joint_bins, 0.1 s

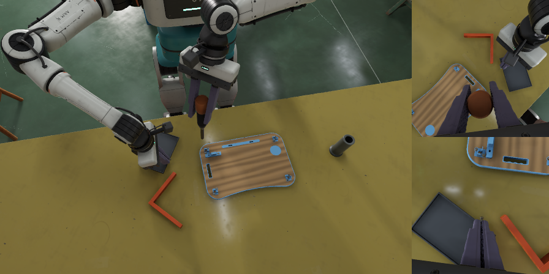R joints 97 44 -114 97 -77 61 -43, 471 -176 41, -2 23 -97, 100 0 -2, 2. L joints 123 13 -100 97 -74 70 -132, 457 -51 281, 29 -21 -93, -58 -82 0, 34. Torso joints 311. Base. Camera 806 -93 871, -43 7 -90, 16 99 0

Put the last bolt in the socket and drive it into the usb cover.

112 136 142 121 153 124 95 0 128 128 128 128 128 128 128 49 128 128 128 128
